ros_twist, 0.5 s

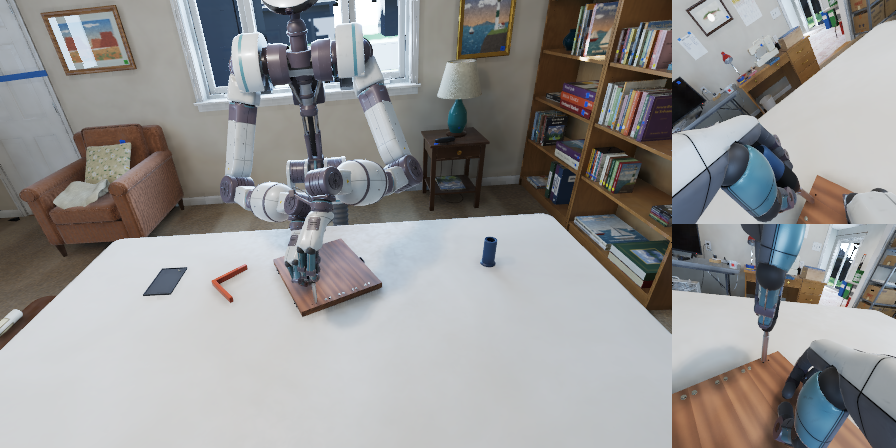R 608 22 27, 17 30 -94, 87 -50 0, 0, tips 25 44 134, 27 72 136, 8 54 93. L 704 51 139, 2 -2 -100, -98 18 -3, 21, tips 21 -37 153, 33 -81 155, 9 -76 154. Base. Camera 1546 199 760, -87 -7 -49, -4 100 -9

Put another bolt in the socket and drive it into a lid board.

right_twist: {linear: {x: 0.000, y: 0.000, z: 0.000}, angular: {x: 0.00, y: 0.00, z: 0.00}}
right_gripper: {position: 0.000}
right_thumb: {thumb_x: 0.000, thumb_y: 0.000, thumb_z: 0.000}
right_index: {index_x: 0.000, index_y: 0.000, index_z: 0.000}
right_middle: {middle_x: 0.000, middle_y: 0.000, middle_z: 0.000}
left_twist: {linear: {x: -0.001, y: 0.000, z: -0.014}, angular: {x: 0.00, y: 0.00, z: 0.00}}
left_gripper: {position: 0.006}
left_thumb: {thumb_x: 0.000, thumb_y: 0.000, thumb_z: 0.000}
left_index: {index_x: 0.000, index_y: 0.000, index_z: 0.000}
left_middle: {middle_x: 0.000, middle_y: 0.000, middle_z: 0.000}
cmd_vel: {linear: {x: 0.000, y: 0.000}, angular: {z: 0.000}}
